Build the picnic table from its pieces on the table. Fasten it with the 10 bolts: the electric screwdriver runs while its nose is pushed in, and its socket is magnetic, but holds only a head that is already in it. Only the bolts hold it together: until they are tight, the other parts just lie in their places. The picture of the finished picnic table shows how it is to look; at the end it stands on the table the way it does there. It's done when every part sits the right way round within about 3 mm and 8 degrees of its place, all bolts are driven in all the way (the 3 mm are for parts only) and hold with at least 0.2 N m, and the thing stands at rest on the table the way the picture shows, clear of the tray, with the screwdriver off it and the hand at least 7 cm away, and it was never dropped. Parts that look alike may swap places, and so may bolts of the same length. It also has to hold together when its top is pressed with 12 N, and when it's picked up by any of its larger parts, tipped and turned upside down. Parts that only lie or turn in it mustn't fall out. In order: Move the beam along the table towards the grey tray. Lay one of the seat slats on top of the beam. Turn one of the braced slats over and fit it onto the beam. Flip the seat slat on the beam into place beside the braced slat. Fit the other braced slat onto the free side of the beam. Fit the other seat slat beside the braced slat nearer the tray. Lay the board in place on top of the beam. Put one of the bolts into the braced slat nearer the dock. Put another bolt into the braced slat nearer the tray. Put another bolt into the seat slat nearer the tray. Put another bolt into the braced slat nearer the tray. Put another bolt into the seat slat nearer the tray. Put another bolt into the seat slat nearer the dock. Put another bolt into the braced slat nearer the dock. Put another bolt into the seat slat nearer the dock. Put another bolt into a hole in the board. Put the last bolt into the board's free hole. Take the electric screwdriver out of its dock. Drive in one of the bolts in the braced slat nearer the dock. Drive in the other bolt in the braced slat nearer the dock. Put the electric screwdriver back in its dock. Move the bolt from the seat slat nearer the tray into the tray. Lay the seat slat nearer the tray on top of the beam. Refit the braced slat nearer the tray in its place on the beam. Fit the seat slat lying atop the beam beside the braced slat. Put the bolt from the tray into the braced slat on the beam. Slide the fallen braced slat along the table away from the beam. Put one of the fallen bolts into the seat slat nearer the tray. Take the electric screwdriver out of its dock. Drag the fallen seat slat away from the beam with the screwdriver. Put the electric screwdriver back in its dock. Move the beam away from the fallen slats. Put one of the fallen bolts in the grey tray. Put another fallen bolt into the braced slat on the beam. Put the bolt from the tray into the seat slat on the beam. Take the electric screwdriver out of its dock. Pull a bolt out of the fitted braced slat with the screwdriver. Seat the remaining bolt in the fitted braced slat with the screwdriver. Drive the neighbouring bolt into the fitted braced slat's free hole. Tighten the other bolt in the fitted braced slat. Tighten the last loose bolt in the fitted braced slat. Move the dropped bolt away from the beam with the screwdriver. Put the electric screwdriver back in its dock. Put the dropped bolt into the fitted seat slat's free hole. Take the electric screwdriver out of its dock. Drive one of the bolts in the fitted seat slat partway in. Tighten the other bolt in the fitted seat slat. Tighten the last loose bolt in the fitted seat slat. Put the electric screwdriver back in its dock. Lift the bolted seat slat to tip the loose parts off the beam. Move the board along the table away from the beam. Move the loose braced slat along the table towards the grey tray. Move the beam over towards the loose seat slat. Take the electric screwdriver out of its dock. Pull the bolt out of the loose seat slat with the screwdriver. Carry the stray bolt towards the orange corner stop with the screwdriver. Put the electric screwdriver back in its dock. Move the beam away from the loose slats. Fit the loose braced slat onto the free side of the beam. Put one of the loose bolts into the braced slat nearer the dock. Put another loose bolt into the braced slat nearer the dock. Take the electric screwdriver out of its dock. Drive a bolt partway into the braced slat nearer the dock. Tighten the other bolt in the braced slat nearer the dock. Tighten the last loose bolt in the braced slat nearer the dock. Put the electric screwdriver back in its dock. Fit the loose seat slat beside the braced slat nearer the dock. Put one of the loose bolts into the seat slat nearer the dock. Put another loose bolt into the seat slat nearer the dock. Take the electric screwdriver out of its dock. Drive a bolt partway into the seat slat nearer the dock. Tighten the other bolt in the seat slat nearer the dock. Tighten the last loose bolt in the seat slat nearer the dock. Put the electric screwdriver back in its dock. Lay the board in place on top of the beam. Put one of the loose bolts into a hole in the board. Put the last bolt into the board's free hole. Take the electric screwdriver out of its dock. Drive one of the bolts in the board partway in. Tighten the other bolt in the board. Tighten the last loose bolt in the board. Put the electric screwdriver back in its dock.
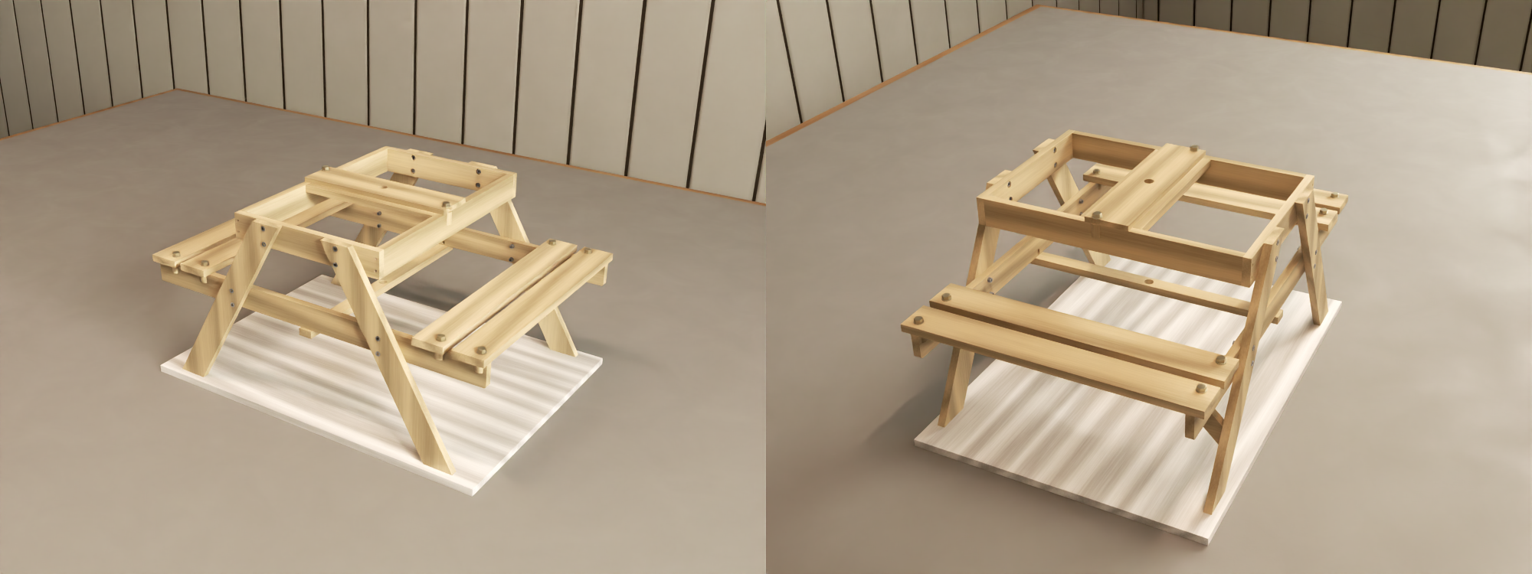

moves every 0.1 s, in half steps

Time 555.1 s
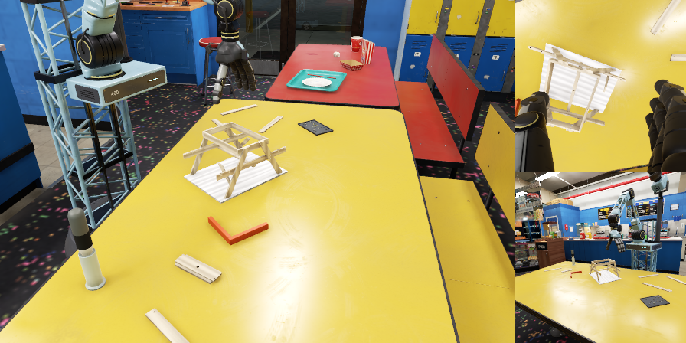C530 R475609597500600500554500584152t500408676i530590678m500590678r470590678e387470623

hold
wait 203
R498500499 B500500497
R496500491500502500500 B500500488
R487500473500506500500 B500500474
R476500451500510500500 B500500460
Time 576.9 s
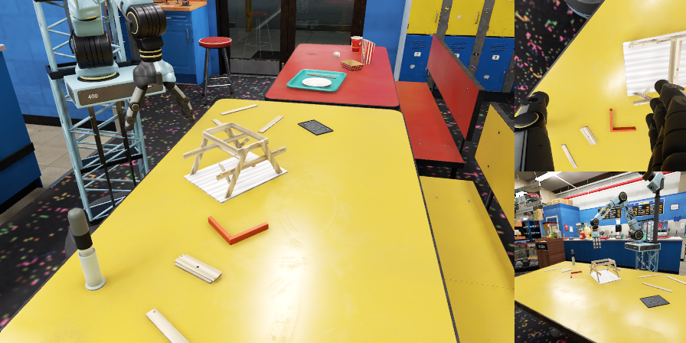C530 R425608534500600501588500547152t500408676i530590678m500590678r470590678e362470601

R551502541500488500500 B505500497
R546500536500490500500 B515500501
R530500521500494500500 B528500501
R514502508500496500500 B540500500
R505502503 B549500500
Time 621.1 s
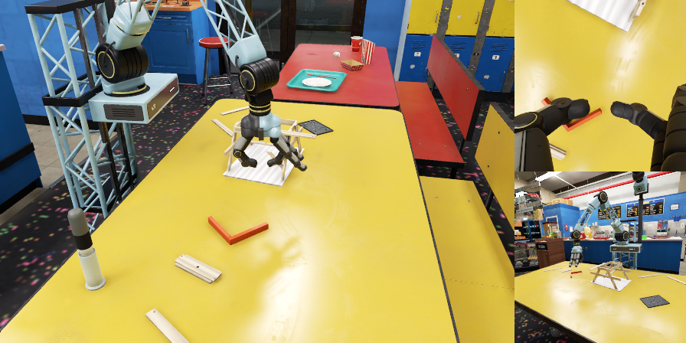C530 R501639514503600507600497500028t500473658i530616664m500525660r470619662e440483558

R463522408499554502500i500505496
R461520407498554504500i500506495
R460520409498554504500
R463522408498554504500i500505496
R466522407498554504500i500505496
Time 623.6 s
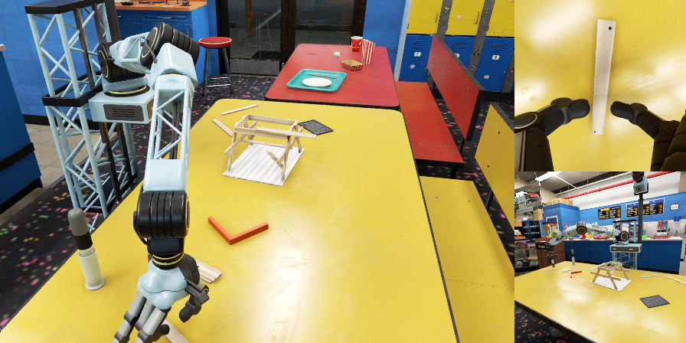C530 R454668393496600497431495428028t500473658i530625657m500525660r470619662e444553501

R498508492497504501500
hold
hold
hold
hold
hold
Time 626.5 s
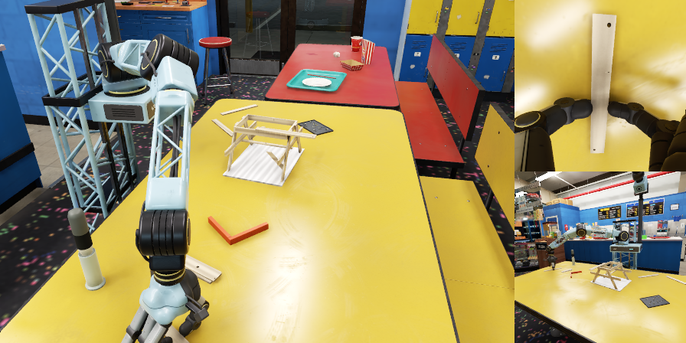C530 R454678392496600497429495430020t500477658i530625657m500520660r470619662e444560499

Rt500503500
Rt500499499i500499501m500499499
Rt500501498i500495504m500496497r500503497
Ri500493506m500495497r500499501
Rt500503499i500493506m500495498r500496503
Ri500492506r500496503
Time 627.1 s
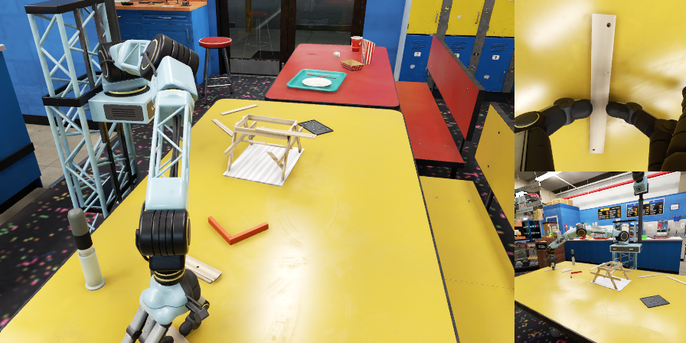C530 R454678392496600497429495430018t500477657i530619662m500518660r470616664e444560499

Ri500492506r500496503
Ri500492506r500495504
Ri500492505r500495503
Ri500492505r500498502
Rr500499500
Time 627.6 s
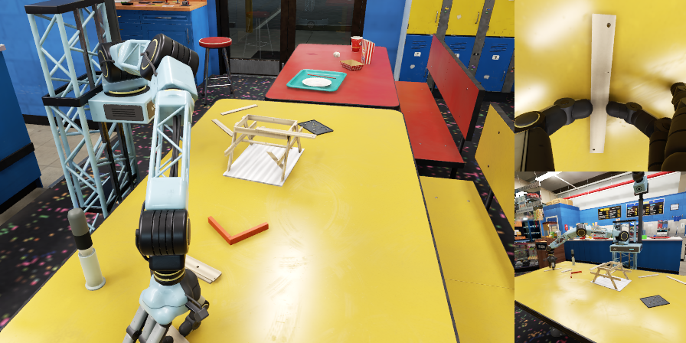C530 R454677392496600496429495430018t500477658i530608669m500518660r470610669e444560499

Ri500493504r500497502
Rr500496502
Rr500495503
Ri500494503
Rr500495502
Ri500494503r500496502
Rr500495502
Rr500495503
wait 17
R501502503
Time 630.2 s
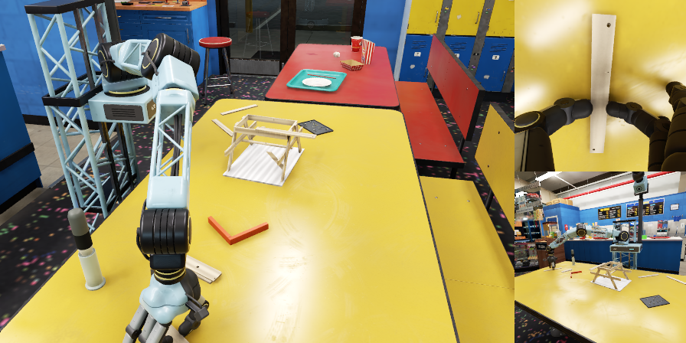C530 R454677392495600496429494430018t500477658i530604672m500518660r470604672e444559499

R501496503
R502488505
R503478511e507482508
R504468522
R509462543501502498500
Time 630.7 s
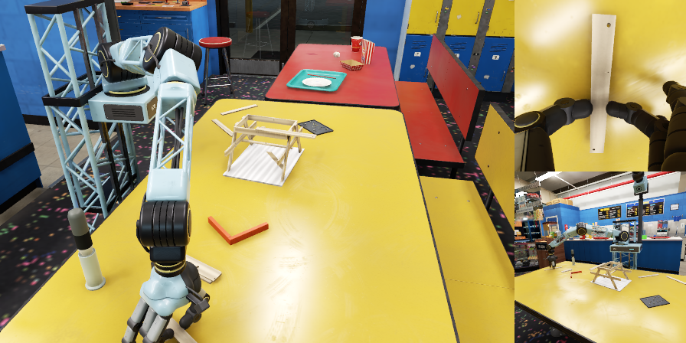C530 R454673395496600496429495430018t500477658i530600674m500518660r470600674e446555502

R511462565
R515468583502504501500
R514472593502504501500
R513476598
R513476598502502501500e531434564
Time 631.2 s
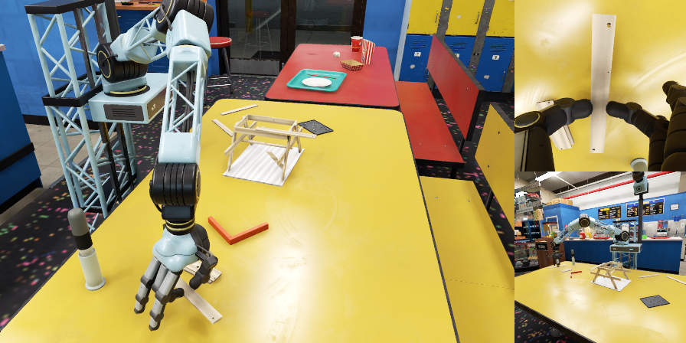C530 R458665417497600496427496432017t500477658i530600674m500518660r470600674e454533516

R514474596504502502500
R516474597504502500500
R514474596
R515474599504500502500
R516474602
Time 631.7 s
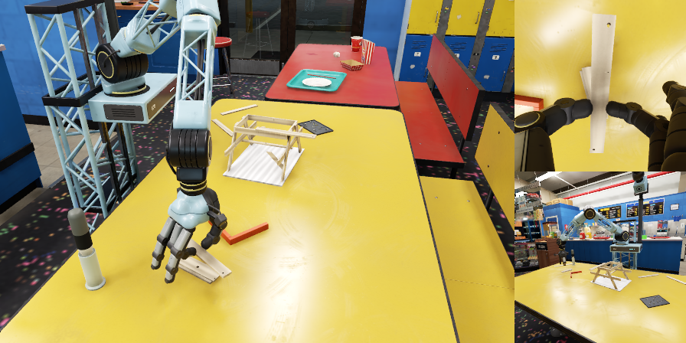C530 R461659441498600498426497433017t500477658i530600674m500518660r470600674e459515534

R515472599
R515472599504498502500
R516474597
R518476598504498502500e507458572
R518474598504498502500
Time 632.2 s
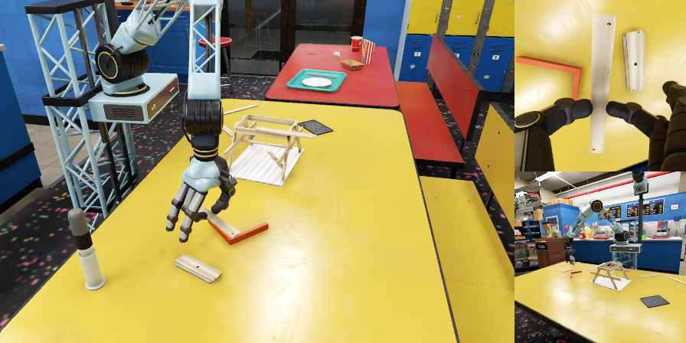C530 R465652468497600499427497432017t500477658i530600674m500518660r470600674e460501553

R520476599504496502500
R518478598
R515478599502496501500
R513480598504494502500
R514482596504494502500
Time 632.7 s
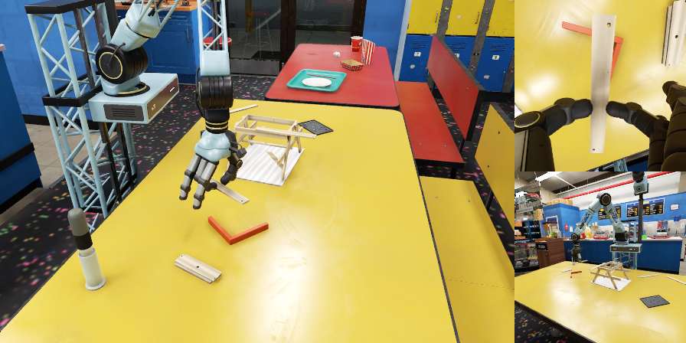C530 R470645497496600500430497429017t500477658i530600674m500518660r470600674e457489572

R518482598502494501500
R516480602502492501500
R516480602502492501500
R516482597502492501500
R516482597501492503500
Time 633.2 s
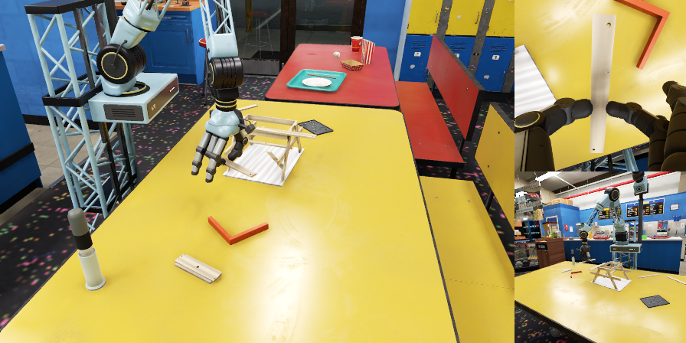C530 R474640524496600500435497424017t500477658i530600674m500518660r470600674e450480591

R515484599501492503500
R517486600502492501500
R516486602502490501500
R515486603500490500500
R514486601500490500500e467484562
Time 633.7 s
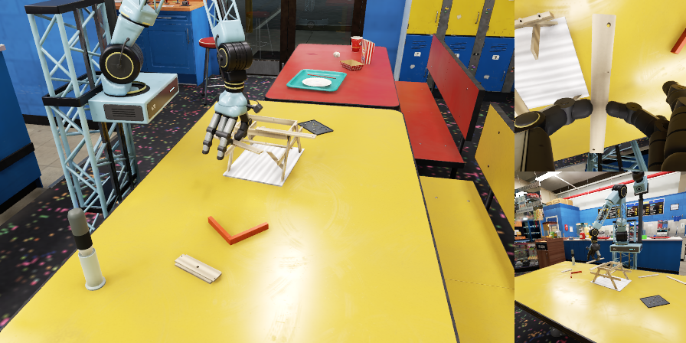C530 R478636552495600499441496419017t500477658i530600674m500518660r470600674e441474608

R515486599500490500500
R516486602500488500500
R517484604500488500500
R517484604500488500500
R517486604500488500500
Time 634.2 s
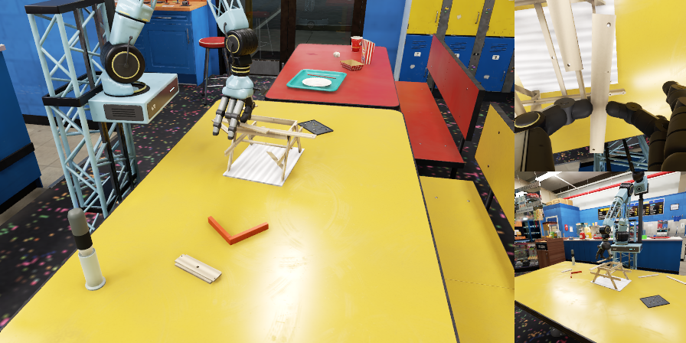C530 R483632580495600497450495413017t500477658i530600674m500518660r470600674e430470622

R519488605498488499500t500503498
R519490605499488497500
R518490602501488498500
R514494592500488500500
R511502576500490500500
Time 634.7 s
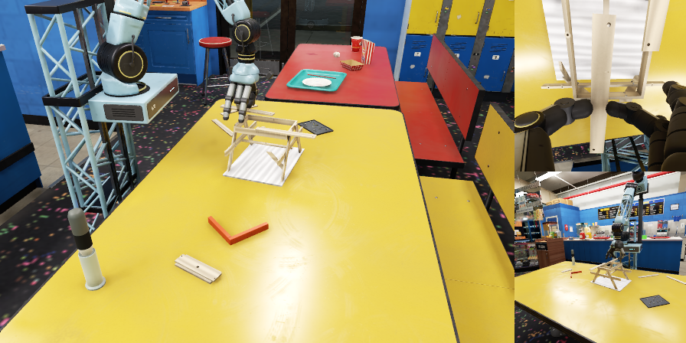C530 R487629607496600495460494408017t500477658i530600674m500518660r470600674e422469633

R508512557501492498500
R504522531501496498500
R501524512
R500520504
R498512499
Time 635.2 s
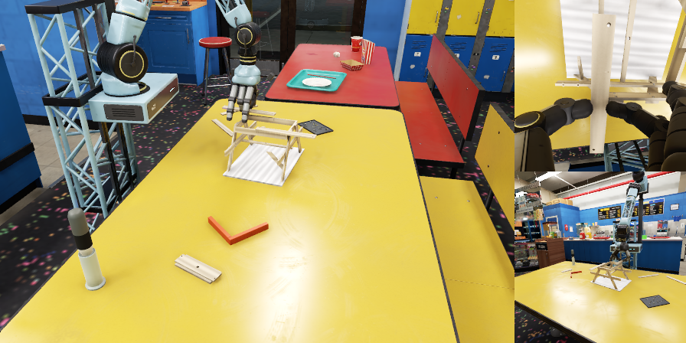C530 R488634616497600494463494407017t500477658i530600674m500518660r470600674e425471638

hold
hold
hold
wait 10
R501504498500498500500
R501508498498498499500
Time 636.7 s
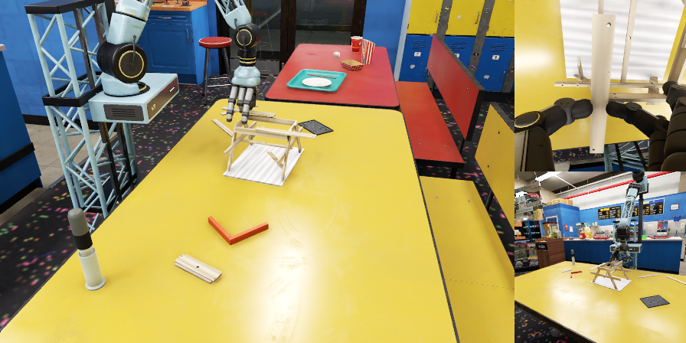C530 R488635615497600495464494407017t500477658i530600674m500518660r470600674e426471638

R501508498
R501508498
R501508498
R503508499
R500504500500498500500
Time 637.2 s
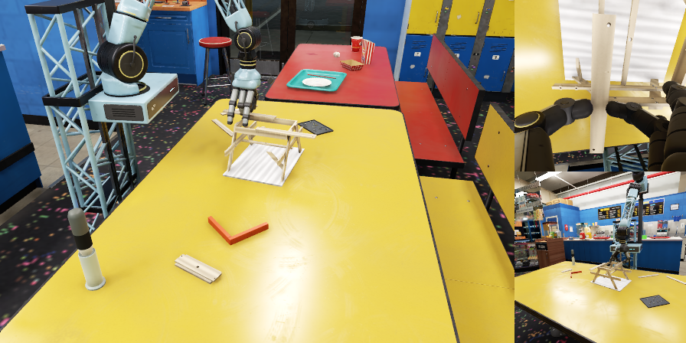C530 R489637615498600494464494407017t500478658i530600674m500518660r470600674e428473639

R500502500
hold
Rt500503499
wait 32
Rt500502499m500496498
R500500500t500501500m500499500
Rt500499500m500501500
hold
Rt500498500m500502500
Rt500497500i500508496m500504500r500508495
Rt500496500i500515491m500506500r500516490
Ri500518488r500516490
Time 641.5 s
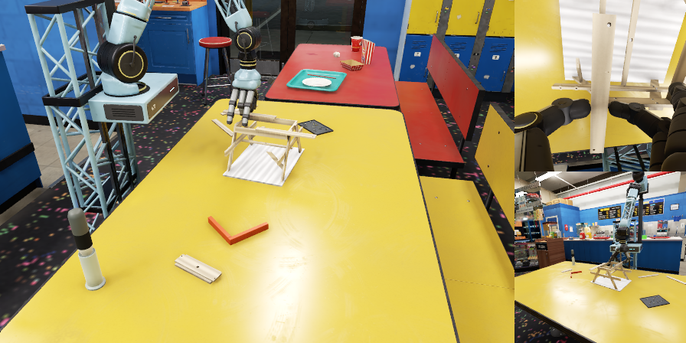C530 R489637615498600494465494407026t500474657i530610668m500523660r470611668e428473639

Ri500515489r500514490
Ri500511492r500510492
R501498498i500507495r500507494
R501490498
R498480499i500501499r500502498
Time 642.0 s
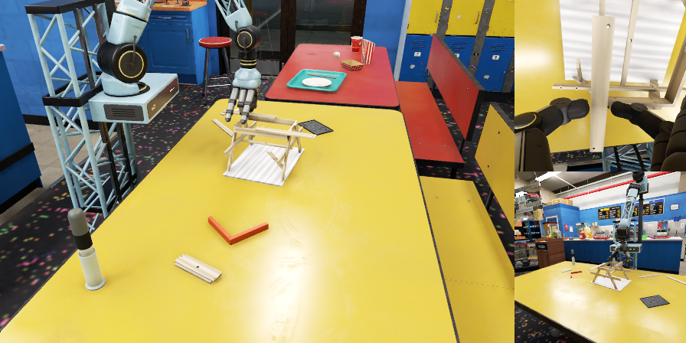C530 R489636615498600494465494407029t500473657i530623658m500525660r470623658e427472639

R498468499
R498462499i500502498r500501499
R500466500
R500476500
R502488501i500503497
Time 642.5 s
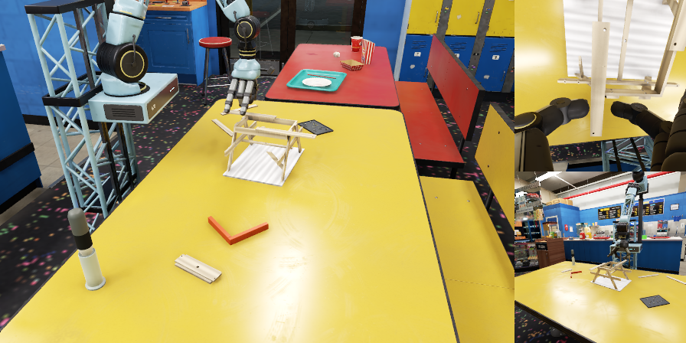C530 R489628615498600494465494407029t500473657i530623659m500525660r470624657e420469636

hold
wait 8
Rt500498503i500502498m500502502r500499501
Rt500487513i500495504m500514512r500492507
Rt500463521i500485511m500538519r500480514
Rt500448517i500476515m500555516r500473518
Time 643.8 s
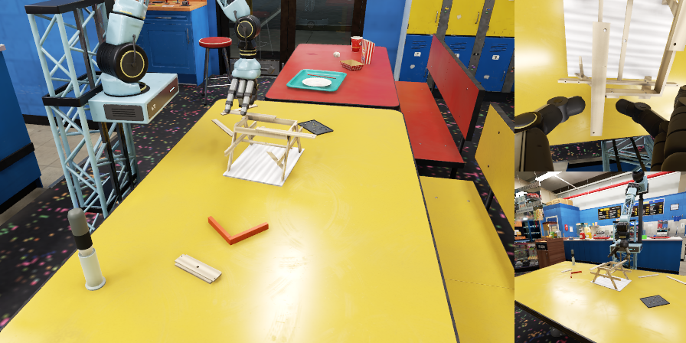C530 R489628615498600494465494407044t500466665i530618663m500533668r470620661e420469636

Rt500449507i500481511m500549506r500474515
Rt500470499i500491504
Rt500483496i500500499m500512497
Ri500504497r500497501
hold
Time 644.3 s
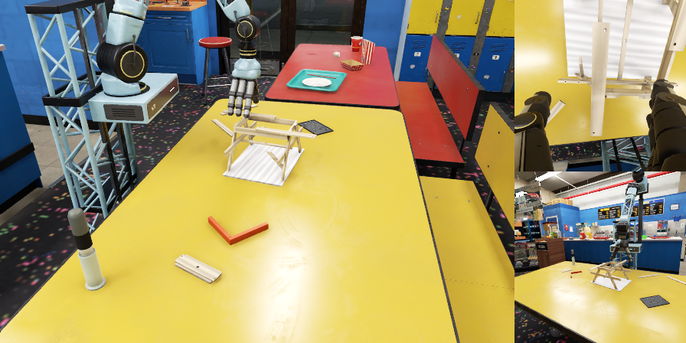C530 R489628615498600494465494407152t500410677i530589680m500590678r470591678e420469636

Ri500505497m500501500
hold
hold
R499500502497500501500t500503500i500499497m500496500r500497500
R500502504491500504500t500507500i500496497m500493500r500494500
R499504511480500508500t500510500i500492497m500491500r500491500
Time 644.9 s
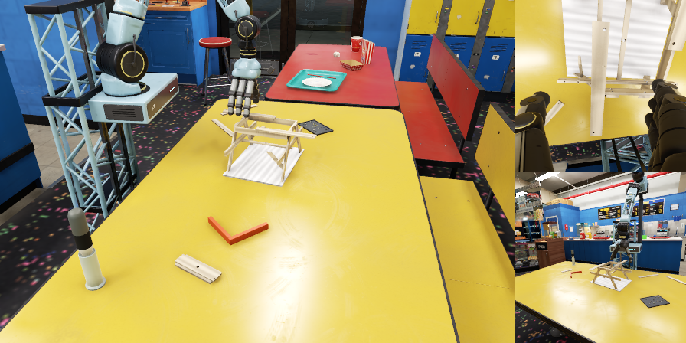C530 R489628615496600491465491407152t500411676i530585681m500587678r470587679e420469638

R500508521464500512500t500511500i500494498m500490500r500490500e511532581
R499510527455500517500t500510500i500493499m500490500r500490500e522544591
R500512525452500517500t500508500i500491500m500489500r500490500e528552592
R499512522453500516500t500507500i500490500m500489500r500490500e529558590
R498512521455500517500t500506500i500489500m500489500r500490500
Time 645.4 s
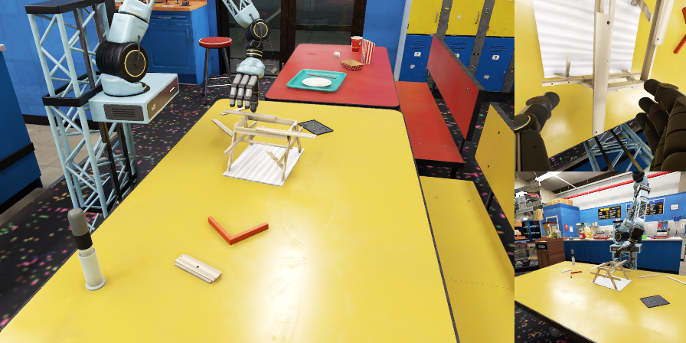C530 R488630620485590459468456416125t500424676i530574679m500572678r470573679e425481661

R499514520455500517500t500506500i500489500m500489500r500490500
R500516518455498517500t500507500i500489500m500489500r500490500
R499516515457498518500t500508500i500489500m500489500r500490500
R497516514458500516500t500508500i500489500m500489500r500489500
R495516513458500516500t500509500i500489500m500489500r500489500
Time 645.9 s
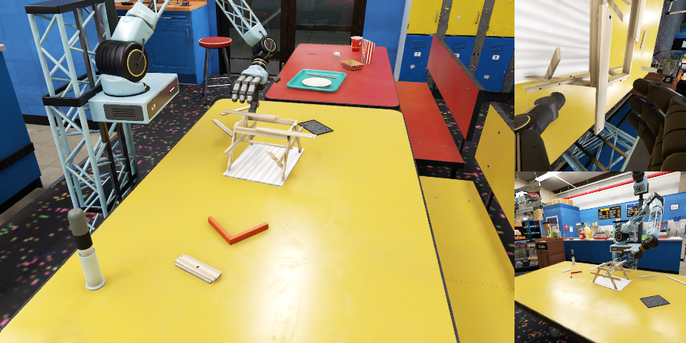C530 R487633624473560425478420444096t500434676i530556678m500554678r470556679e430505688

R494516511455500517500t500509500i500489500m500488500r500489500
R494516511455500517500t500510500i500488500m500488500r500489500e520614569
R493516510454500518500t500510500i500488500m500488500r500489500
R492516507454500518500t500510500i500488500m500488500r500488500
R492516507457500518500t500510499i500488499m500488499r500488499
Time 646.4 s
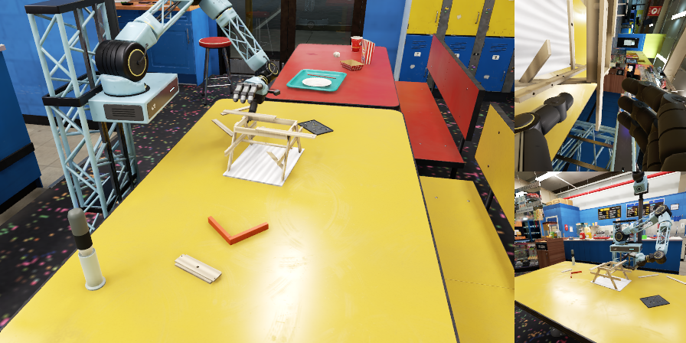C530 R486636627467519408492402482066t500447677i530539679m500536678r470539679e434535706

R494514503466500513500t500510499i500488499m500488499r500488499
R496508500476502510500t500511500i500488500m500494500r500488500
R496502498t500512500i500495500m500496500r500495500
R498502499497500501500t500512500i500496500m500496500r500495500
Rt500512500i500497500m500496500r500496500
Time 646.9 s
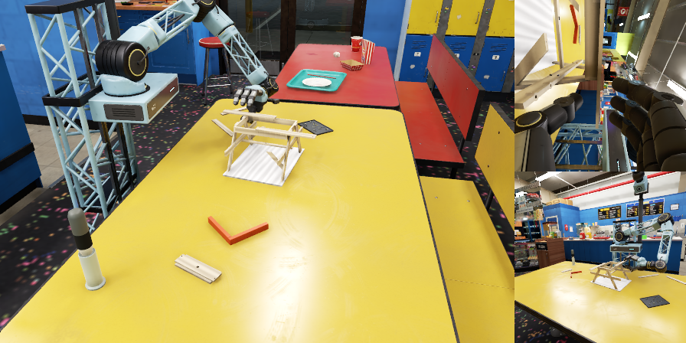C530 R485637627465500406500400501040t500462676i530525678m500525678r470526678e435550711

Rt500512500
Rt500505498i500497499m500497499r500497499
Rt500513496i500492498m500492498r500492498
Rt500521492i500488496m500488496r500488496
Rt500518494i500490497r500490497
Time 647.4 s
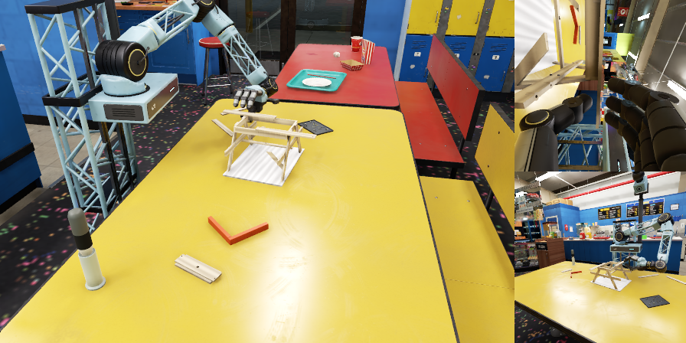C530 R485637627466500406499400501014t500479673i530517676m500516676r470517676e435550711

Rt500511497i500495499m500496499r500496499
Rt500489505i500509503m500510503r500509503
Rt500486506
R499500497m500509503
R498500492i500504501r500504501
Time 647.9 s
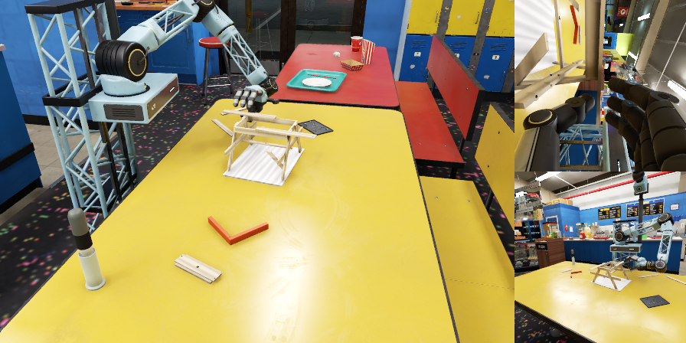C530 R485638627466500406499400501021t500478675i530521678m500521678r470521678e435550711

R493500483
R489500474
R489500469501500503500
R493500476
R494500486
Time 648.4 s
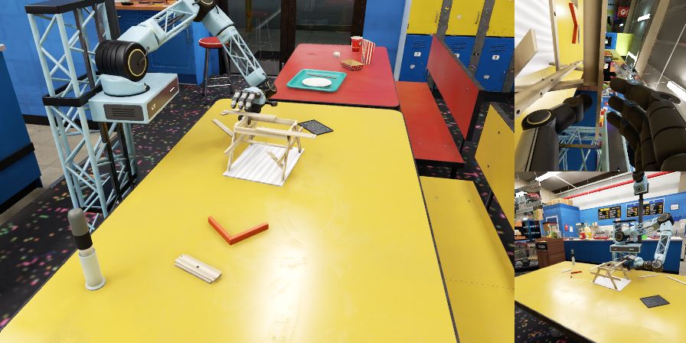C530 R483638621466499406501400500024t500475675i530522678m500522678r470522678e436549711

R495500493
hold
hold
Rt500501500i500498500m500498500r500498500
Rt500504500i500495500m500495500r500495500
Rm500495500
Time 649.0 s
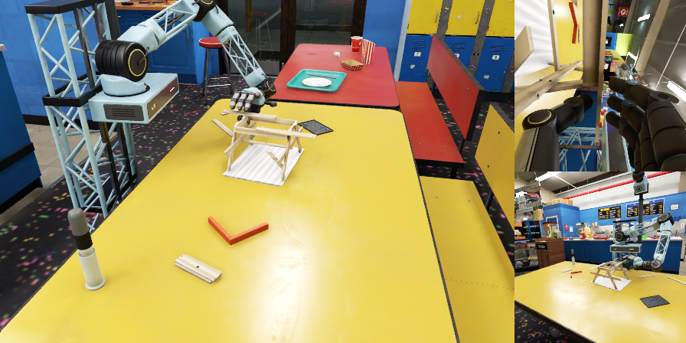C530 R482638620466499406501400500019t500477675i530520678m500520678r470520678e436549711

Rt500504501i500495500m500495500r500495500
Rt500504501i500495500m500495500r500495500
Rt500504500i500495500m500495500r500495500
Rt500505500i500495500m500495500r500495500
Rt500505500i500495500m500494500r500495500
